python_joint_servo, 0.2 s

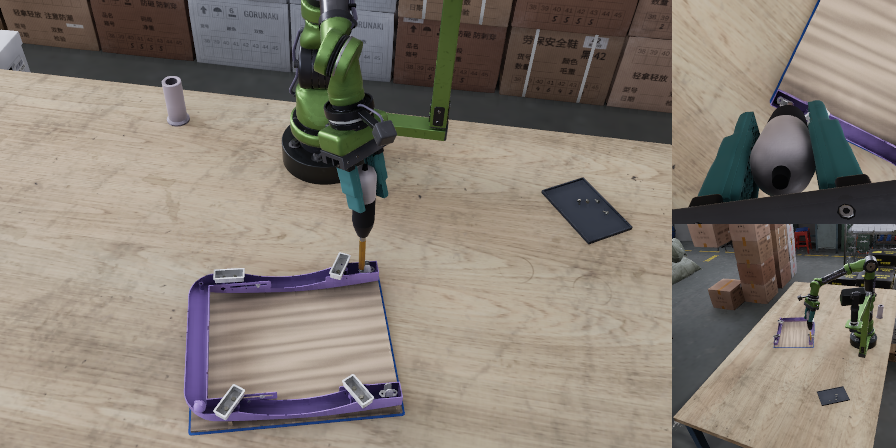R joints -7 -5 8 120 -2 60 119, 321 130 212, 18 24 -95, 80 -61 0, 37. Camera 1114 230 961, -69 -13 -71, -18 98 0
arm.servo_j([-0.119, -0.091, 0.146, 2.103, -0.036, 1.052, 2.071])
arm.gripper.move(0.037)

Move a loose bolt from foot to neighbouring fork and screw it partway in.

arm.servo_j([-0.119, -0.092, 0.146, 2.108, -0.034, 1.048, 2.071])
arm.gripper.move(0.000)
